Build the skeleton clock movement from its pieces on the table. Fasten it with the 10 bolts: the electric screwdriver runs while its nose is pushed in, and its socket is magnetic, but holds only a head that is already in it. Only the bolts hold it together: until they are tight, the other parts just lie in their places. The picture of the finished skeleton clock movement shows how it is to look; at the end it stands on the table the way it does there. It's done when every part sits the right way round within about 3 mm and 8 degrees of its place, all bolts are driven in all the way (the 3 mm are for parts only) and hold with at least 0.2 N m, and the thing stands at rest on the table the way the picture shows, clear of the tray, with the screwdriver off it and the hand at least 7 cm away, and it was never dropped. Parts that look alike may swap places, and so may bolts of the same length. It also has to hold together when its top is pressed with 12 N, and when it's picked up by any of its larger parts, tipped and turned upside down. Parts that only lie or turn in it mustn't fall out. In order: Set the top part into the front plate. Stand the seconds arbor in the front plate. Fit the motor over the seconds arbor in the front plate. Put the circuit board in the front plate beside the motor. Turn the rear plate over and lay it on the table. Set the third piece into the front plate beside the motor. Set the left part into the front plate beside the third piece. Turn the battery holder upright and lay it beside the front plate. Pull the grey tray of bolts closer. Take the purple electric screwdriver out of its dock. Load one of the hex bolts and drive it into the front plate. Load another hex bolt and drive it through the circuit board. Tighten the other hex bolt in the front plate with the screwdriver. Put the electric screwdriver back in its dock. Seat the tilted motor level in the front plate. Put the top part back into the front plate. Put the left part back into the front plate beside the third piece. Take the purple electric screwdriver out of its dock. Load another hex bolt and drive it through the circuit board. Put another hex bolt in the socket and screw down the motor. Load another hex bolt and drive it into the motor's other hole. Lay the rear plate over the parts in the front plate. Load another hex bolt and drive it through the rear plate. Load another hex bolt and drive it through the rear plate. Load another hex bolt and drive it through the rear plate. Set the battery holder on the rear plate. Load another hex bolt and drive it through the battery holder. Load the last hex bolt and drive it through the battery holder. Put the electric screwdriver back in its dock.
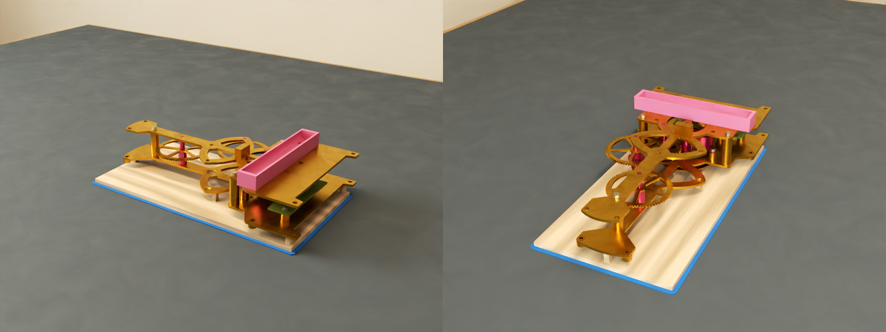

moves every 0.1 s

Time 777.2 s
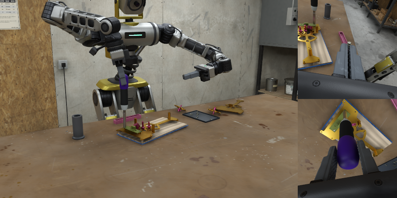C514 R476561539520598501485502599034e404495574 L540567602407521469468500595002e591552691

hold
hold
hold
hold
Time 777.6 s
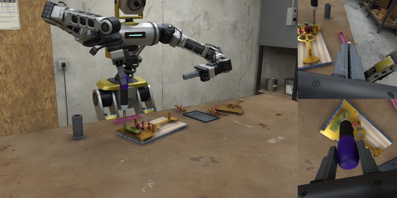C514 R476561539520598501485502599034e404495574 L540567602407521469468500595002e591552691

hold
hold
hold
hold
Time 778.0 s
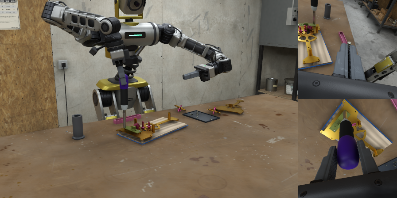C514 R476561539520598501485502599034e404495574 L540567602407521469468500595002e591552691

hold
hold
hold
hold
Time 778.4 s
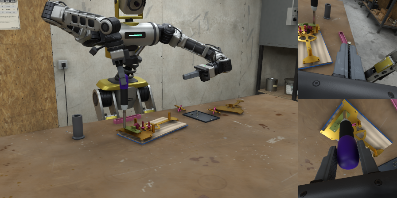C514 R476561539520598501485502599034e404495574 L540567602407521469468500595002e591552691

hold
hold
hold
hold
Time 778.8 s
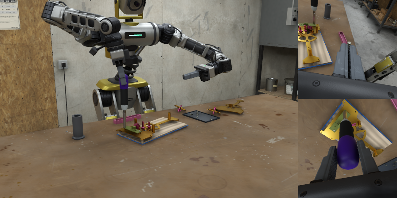C514 R476561539520598501485502599034e404495574 L540567602407521469468500595002e591552691

hold
hold
hold
hold
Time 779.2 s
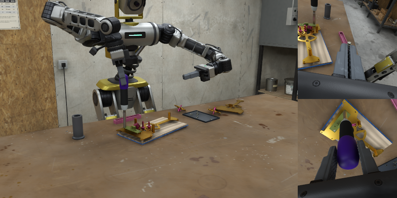C514 R476561539520598501485502599034e404495574 L540567602407521469468500595002e591552691

L506500501502499499500
L517500503505498498500
L521504503511496496500
L516512500519493493500
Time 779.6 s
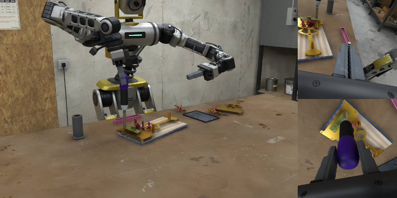C514 R476561539520598501485502599034e404495574 L544567603409525468466495594002e592549692

L511517496524491491500
L509519495525490490500
L508519495525490490500
L507519496525489490500
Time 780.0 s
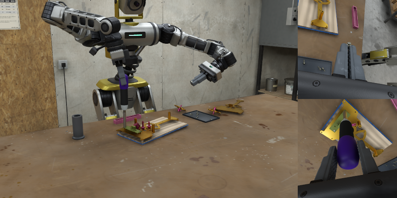C514 R476561539520598501485502599034e404495574 L549575601419550469449467579002e594544690

L508519496524487489500
L509519496523485489500
L510519495521483489500
L510519496520482488500
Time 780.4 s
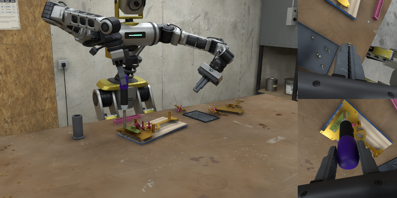C514 R476561539520598501485502599034e404495574 L553584599435572475428453552002e595540685

L510518496520482488500e501489485
L510517496519482488500
L510517496518481487500
L510518496516479487500
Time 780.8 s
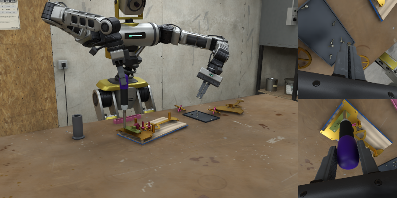C514 R476561539520598501485502599034e404496574 L557590598453586481412457521002e595536678

L510518497514478486500
L510517497512478485500
L510516497511477485500
L510515497510477486500
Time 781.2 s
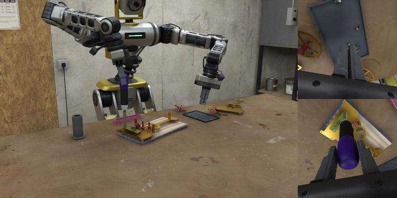C514 R476561539520598501485502599034e404496574 L562599596481598490405479479002e593535671

L509516498509479487500
L508518498508483488500
L506519498506488492500
L503519499503494496500
